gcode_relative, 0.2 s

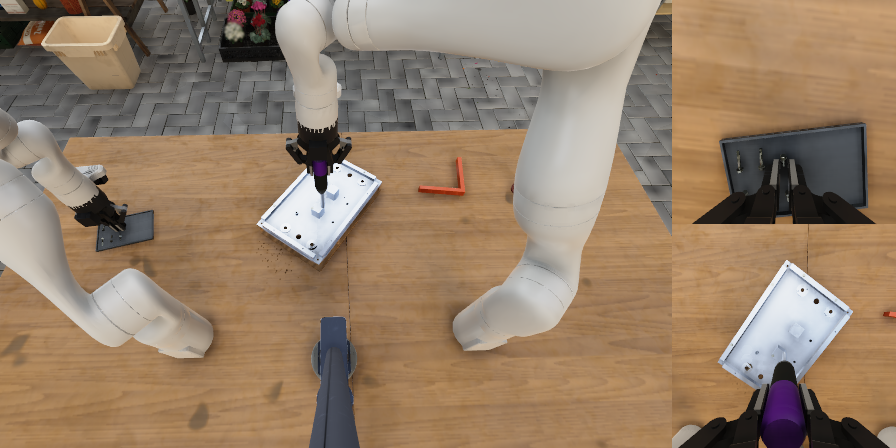R 369 22 242, 1 1 -100, 0 -100 -1, 31. L 357 586 28, 0 0 -100, 12 -99 0, 8. Camera -94 -2 808, 49 -1 -87, -2 -100 0

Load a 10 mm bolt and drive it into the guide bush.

T1 G91 G1 X0.0 Y0.0 Z0.0 A0.0 B0.0 C0.0 S0.5
T2 G91 G1 X-0.1 Y-0.4 Z0.0 A0.0 B0.0 C0.0 S3.0
